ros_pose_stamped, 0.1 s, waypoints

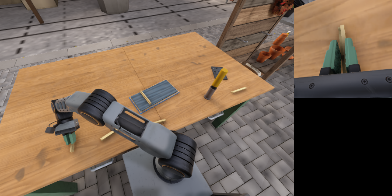R 345 421 38, -75 9 -65, 13 99 -2, 12. Base. Camera 9 138 665, 56 -23 -79, -38 -92 0
pose: {position: {x: 0.3450, y: 0.4214, z: 0.0377}, orientation: {x: -0.062, y: -0.907, z: -0.018, w: 0.417}}
gripper: {position: 0.0116}
base: {forward: 0.0000, left: 0.0000, turn_left: 0.000}

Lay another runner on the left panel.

pose: {position: {x: 0.3825, y: 0.3822, z: 0.0699}, orientation: {x: -0.202, y: -0.919, z: 0.035, w: 0.336}}
gripper: {position: 0.0089}
